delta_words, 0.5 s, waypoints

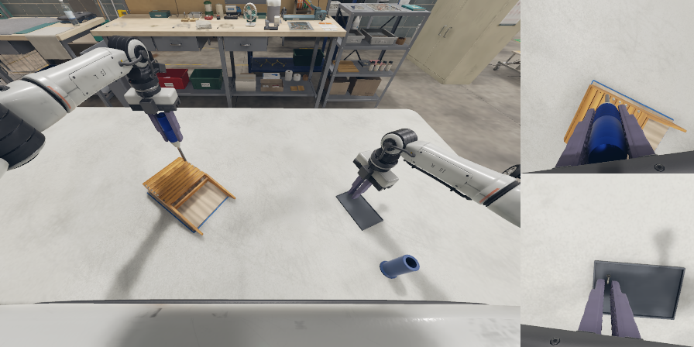R 358 571 349, -5 100 -1, 31 0 -95, 11. L -309 405 481, 0 100 1, 100 0 -1, 37. Base. Head 0 52. Camera 596, 0 79 62, 100 0 0

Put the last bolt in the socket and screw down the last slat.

R right 2 down 12 tipaway 0 L down 4 tipaway 0 close 37 B500500500 E500501
